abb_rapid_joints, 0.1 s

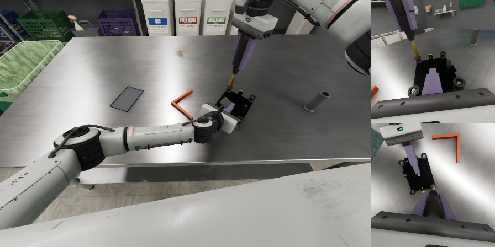R joints 92 33 -78 57 -96 101 -89, 599 -299 173, 1 0 -100, 93 37 1, 34. L joints 58 -3 -95 82 -3 -42 -108, 493 -270 44, 61 -68 -40, -75 -67 0, 0. Torso joints 293. Camera 140 -12 490, 55 -9 -83, -17 -99 0
T_ROB_R: MoveAbsJ [92.2,33.5,-78.5,56.9,-95.5,101.4,-88.8], vmax, fine, tool0;
T_ROB_R: g_MoveTo 34.4;
T_ROB_L: MoveAbsJ [57.8,-3.4,-94.6,81.7,-3.3,-42.2,-107.5], vmax, fine, tool0;
T_ROB_L: g_MoveTo 0.0;
Set_torso [293.2];

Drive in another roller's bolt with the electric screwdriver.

T_ROB_R: MoveAbsJ [91.7,33.5,-78.6,56.7,-95.6,101.0,-88.9], vmax, fine, tool0;
T_ROB_R: g_MoveTo 24.5;
T_ROB_L: MoveAbsJ [58.0,-3.5,-94.7,81.5,-2.7,-42.2,-107.7], vmax, fine, tool0;
